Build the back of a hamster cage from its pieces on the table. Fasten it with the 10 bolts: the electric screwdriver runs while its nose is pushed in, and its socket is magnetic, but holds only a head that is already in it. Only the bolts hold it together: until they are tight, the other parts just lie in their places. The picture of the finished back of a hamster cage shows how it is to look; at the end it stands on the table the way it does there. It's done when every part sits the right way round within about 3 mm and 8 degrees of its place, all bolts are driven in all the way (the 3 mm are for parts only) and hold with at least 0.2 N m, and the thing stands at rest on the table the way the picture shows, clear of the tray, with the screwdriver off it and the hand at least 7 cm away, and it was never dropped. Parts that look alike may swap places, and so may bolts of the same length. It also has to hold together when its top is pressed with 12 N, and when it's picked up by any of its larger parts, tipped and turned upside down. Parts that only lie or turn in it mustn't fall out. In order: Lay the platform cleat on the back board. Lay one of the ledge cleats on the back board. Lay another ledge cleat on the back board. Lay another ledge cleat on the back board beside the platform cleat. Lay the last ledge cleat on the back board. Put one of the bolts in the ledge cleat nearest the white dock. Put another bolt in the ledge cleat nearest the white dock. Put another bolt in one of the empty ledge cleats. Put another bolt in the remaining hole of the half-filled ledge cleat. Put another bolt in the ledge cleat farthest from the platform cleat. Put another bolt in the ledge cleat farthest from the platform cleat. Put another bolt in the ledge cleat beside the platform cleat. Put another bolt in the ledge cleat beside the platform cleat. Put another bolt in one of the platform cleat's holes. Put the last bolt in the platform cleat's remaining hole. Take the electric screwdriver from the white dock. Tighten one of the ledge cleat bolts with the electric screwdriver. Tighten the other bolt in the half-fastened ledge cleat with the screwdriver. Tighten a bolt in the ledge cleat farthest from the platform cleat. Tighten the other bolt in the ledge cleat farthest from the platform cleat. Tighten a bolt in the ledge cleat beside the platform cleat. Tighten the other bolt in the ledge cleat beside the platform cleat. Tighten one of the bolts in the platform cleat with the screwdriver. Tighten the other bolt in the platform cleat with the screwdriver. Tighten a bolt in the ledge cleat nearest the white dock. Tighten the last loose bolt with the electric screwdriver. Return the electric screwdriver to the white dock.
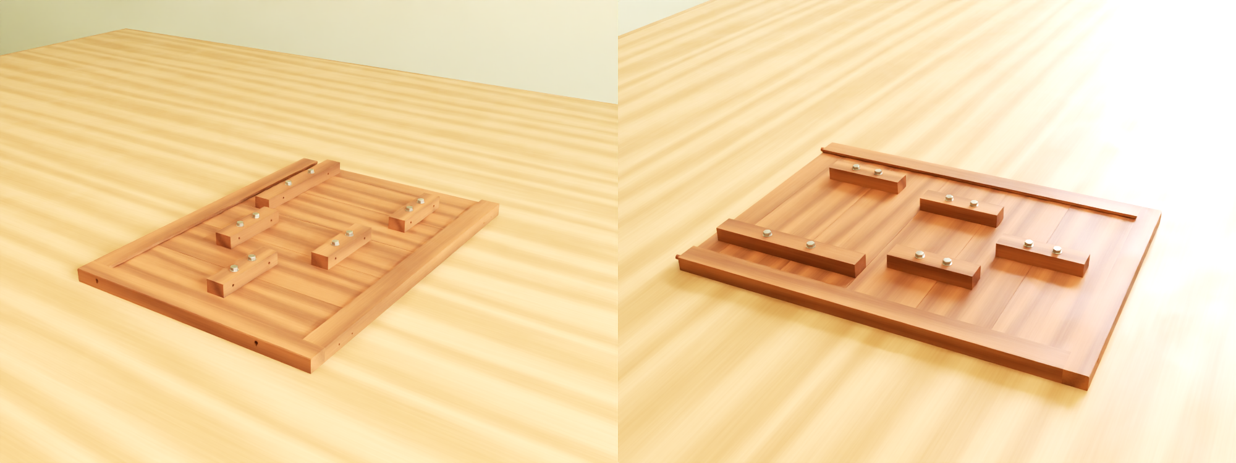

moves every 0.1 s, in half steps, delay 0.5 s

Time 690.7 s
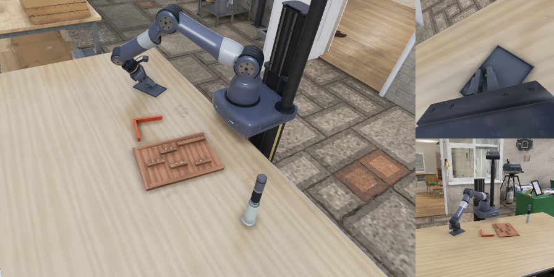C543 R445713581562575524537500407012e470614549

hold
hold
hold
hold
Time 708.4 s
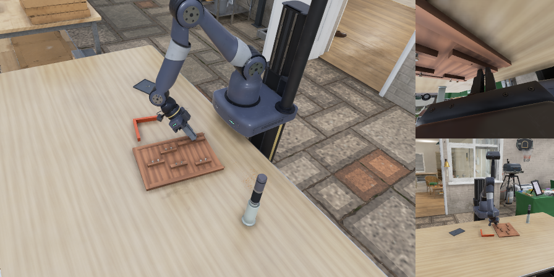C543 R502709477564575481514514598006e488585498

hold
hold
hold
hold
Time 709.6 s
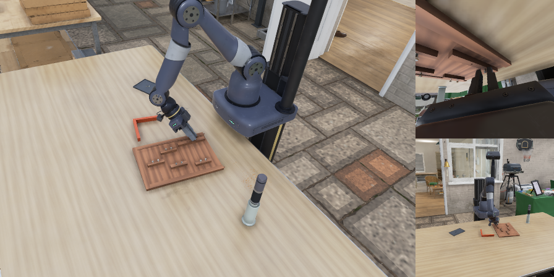C543 R502709477564575481514514598013e488585498

hold
hold
hold
hold
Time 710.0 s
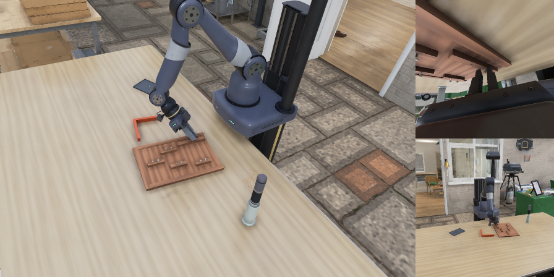C543 R502709477564575481514514598013e488585498

hold
hold
hold
hold
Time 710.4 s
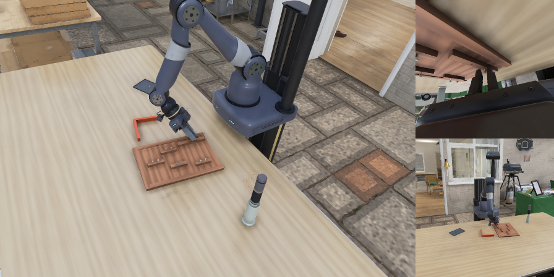C543 R502709477564575481514514598013e488585498

hold
hold
hold
hold
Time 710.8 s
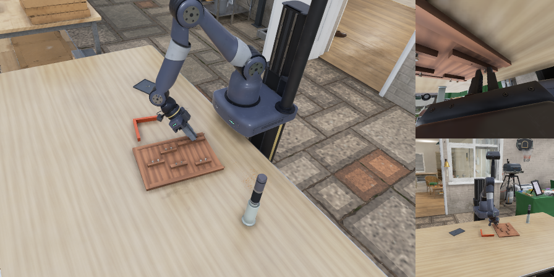C543 R502709477564575481514514598013e488585498

hold
hold
hold
hold
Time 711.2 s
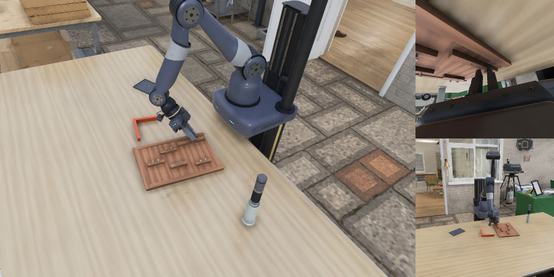C543 R502709477564575481514514598013e488585498

hold
hold
hold
hold
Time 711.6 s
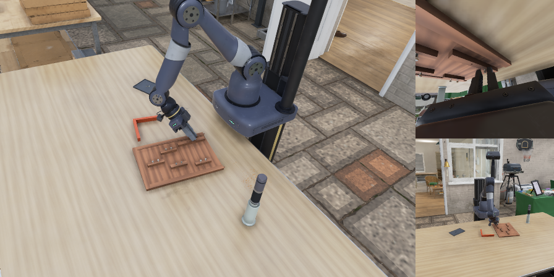C543 R502709477564575481514514598013e488585498

hold
hold
hold
hold
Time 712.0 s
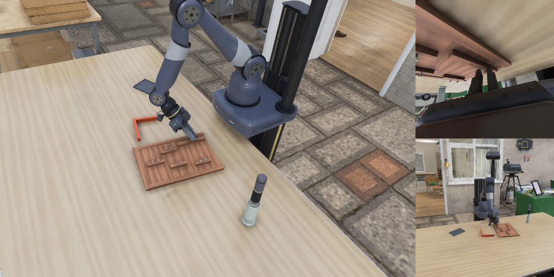C543 R502709477564575481514514598013e488585498

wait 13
R502496502
R502492502
R497484506500500502500
R492478511499500504500
R485474524499500506500
R475474539499502508500
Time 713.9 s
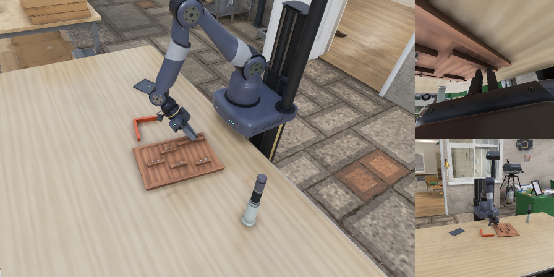C543 R502709477564575481514514598013e489584498

R462476556498502514500
R453480568498502518500
R445482577497502520500
R440486585499502522500
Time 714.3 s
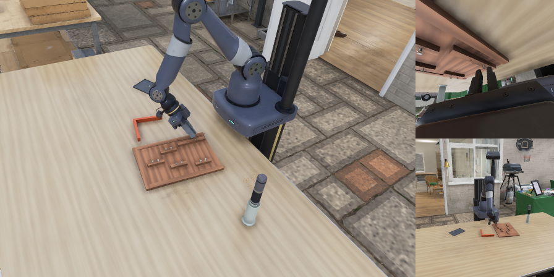C543 R501706479562576481513514598013e490582500

R440488587499502524500
R438486587499502524500
R438486587501502524500
R438490587501500522500
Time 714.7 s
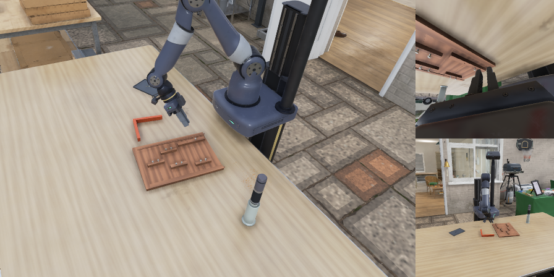C543 R492701491553582478514517598013e493576510

R440494585501498520500
R442500585504496519500
R444506583506494519500
R445510581508492517500
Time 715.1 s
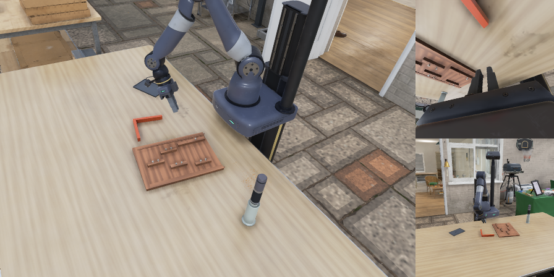C543 R479698510538589476512521597013e497571523

R447514578508490513500
R448518576510488513500
R450520576510488513500
R449518578510488513500
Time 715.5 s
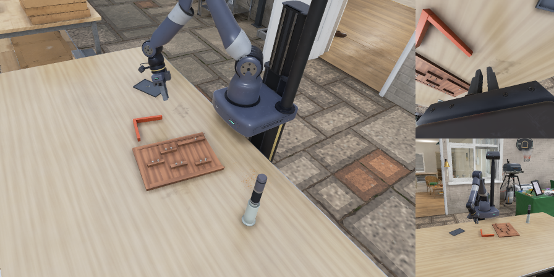C543 R464697531523595478506521598013e497571535

R449518578510488513500
R449518578510488513500
R450518576511490511500
R452516570511490511500
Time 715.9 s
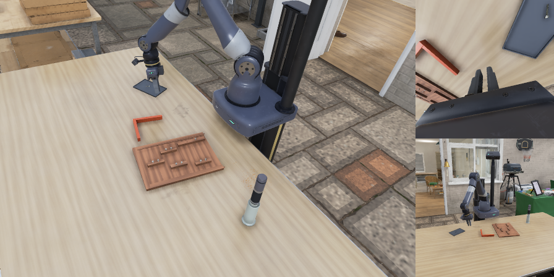C543 R454700546516598485498516599013e495575540

R460514559509490511500
R469510548507492509500
R479506534505496507500
R487504520503498504500
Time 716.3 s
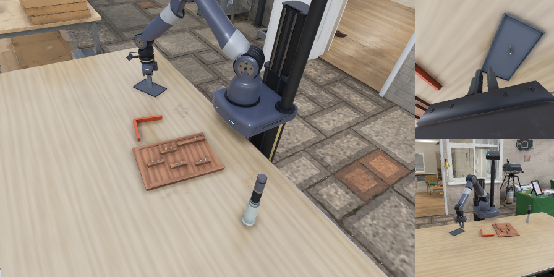C543 R443704563507599493488508599013e490580547

R493502509
hold
hold
R502498498
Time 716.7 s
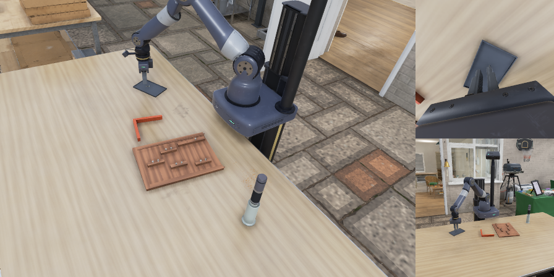C543 R434708575501600499481501598013e487587553

hold
hold
hold
hold
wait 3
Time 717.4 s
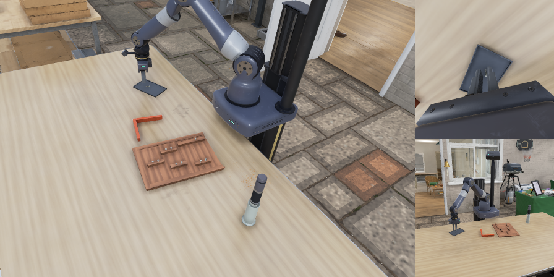C543 R433708577500600500481500598013e487587554

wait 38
R502500498498500502500
R502500498493498505500
R504500499489498511500
R504502497483498518500
R505502495479498523500
R505502495480500526500
R506502497484500526500
R506502499488502527500
R506502501493502525500
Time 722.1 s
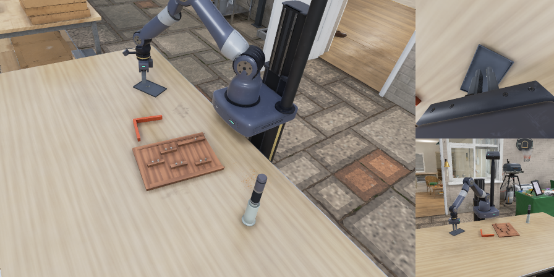C543 R434708576496600495480504598013e488587555

R506502501497502524500
R506502501499504522500
R506502501503504521500
R508504503508504517500
